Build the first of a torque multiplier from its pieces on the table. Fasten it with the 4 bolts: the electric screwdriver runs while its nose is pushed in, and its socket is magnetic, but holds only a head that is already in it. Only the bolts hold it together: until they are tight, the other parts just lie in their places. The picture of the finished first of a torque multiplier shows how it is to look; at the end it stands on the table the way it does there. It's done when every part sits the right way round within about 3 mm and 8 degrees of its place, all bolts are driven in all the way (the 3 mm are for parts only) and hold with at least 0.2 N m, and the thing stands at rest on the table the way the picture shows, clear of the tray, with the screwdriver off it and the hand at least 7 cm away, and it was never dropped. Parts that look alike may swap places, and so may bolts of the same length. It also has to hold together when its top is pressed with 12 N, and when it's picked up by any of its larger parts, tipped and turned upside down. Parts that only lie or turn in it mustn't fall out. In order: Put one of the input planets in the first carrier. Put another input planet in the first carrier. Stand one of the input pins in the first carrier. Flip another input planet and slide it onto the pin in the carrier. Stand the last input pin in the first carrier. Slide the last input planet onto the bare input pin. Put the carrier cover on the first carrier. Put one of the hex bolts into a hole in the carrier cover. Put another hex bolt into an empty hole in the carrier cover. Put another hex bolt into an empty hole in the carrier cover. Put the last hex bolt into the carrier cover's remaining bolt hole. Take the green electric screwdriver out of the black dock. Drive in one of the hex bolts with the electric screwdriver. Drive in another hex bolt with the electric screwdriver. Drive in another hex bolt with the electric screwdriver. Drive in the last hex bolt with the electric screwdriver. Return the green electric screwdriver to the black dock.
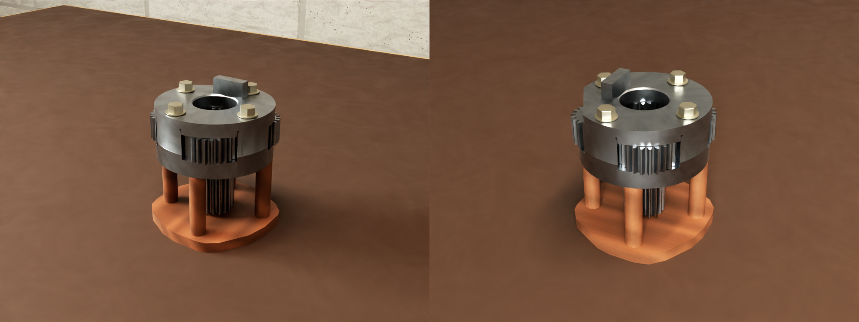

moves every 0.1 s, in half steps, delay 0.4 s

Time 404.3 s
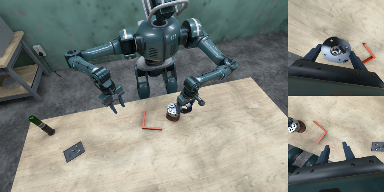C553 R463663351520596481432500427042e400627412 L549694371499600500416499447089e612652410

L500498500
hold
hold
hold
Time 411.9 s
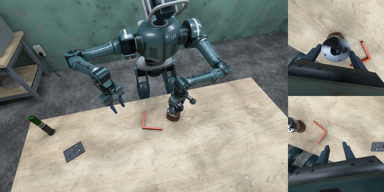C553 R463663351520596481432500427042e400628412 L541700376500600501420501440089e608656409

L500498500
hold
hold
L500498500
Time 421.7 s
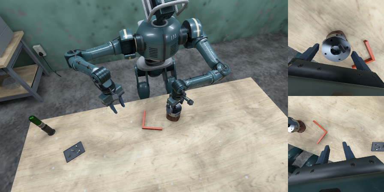C553 R463663351520596481432500427042e400628412 L541702377500600501420501440104e608657409

L584462509492530504500
L588470511491532501500
L588470511491534501500e573480557
L588470509491534501500
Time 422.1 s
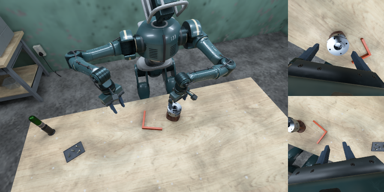C553 R463663351520596481432500427042e400629412 L547689377499600499415499447104e617647411

L590470510491532501500
L590470512492532499500
L590470512492534499500
R500500500 L590470510490534498500
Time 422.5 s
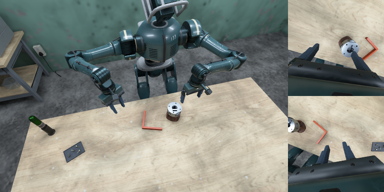C553 R463663351520596481432500427042e400628412 L567682380496600492404494471104e633644424

L590470510490534498500
L588470509491534497500
L590472510491532497500
L588472511489532496500
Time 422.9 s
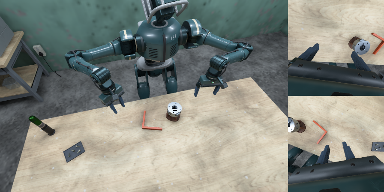C553 R463663351520596481432500427042e400628412 L588675383493599486400493497104e645642440

L581474511489530496500
L567478510492524497500e512486549
L547484505494516498500
L529490502496510499500
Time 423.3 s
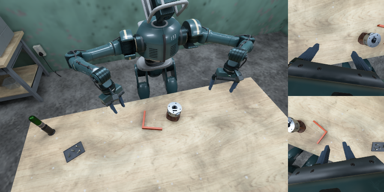C553 R463663351520596481432500427042e400628412 L608669385491598480403495523104e652640456

hold
hold
L500500500501500498500
hold
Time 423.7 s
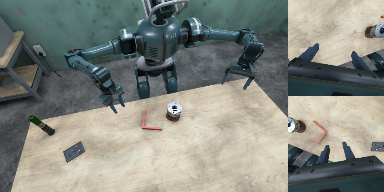C553 R463663351520596481432500427042e400627412 L621665387489597476408499538104e654638464

hold
hold
B500498500
B500494500
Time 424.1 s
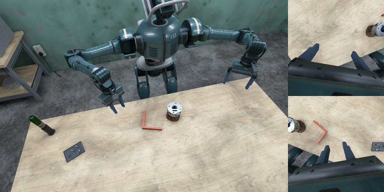C553 R463663351520596481432500427042e400627412 L622664387489597476408499540104e654638464

B500489500
B500484500
B500479500
B500474500
B501471500
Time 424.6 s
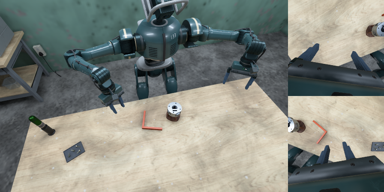C553 R461663350520596481432500427042e398627412 L620664387489597476408499539104e651638463

B501468500
B500466500
B500465500
B500465500
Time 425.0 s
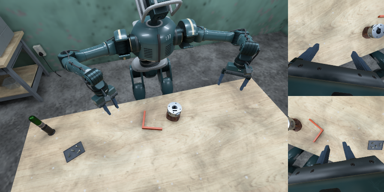C553 R451663348520596481432500427042e387627409 L611664384489597476408499539104e641638461

B501466500
L500500500 B501467500
B500470500
B500473500
